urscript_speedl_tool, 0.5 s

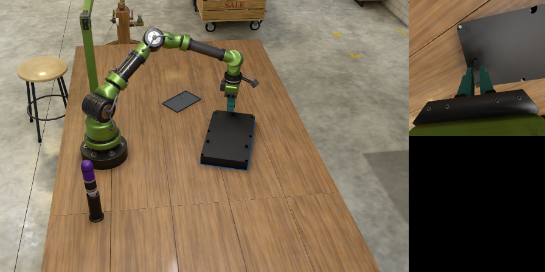R 137 1061 1578, 0 100 0, -17 0 -98, 17. Camera 1902, 2 61 79, 100 -3 0

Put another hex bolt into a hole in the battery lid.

speedl(in_tool([-0.021, 0.001, -0.014, 0.00, 0.00, 0.00]), a=5)
rq_move(209)
